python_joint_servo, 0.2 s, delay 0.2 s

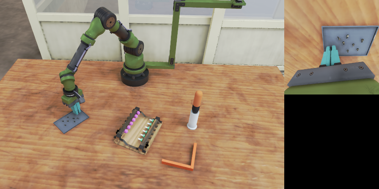R joints 28 35 -17 107 3 47 54, 308 -275 17, 0 0 -100, 86 -51 0, 6. Camera 1109 109 884, -74 -4 -68, -6 100 0
arm.servo_j([0.490, 0.609, -0.300, 1.870, 0.054, 0.821, 0.949])
arm.gripper.move(0.006)

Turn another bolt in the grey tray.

arm.servo_j([0.492, 0.618, -0.298, 1.865, 0.057, 0.818, 0.949])
arm.gripper.move(0.021)
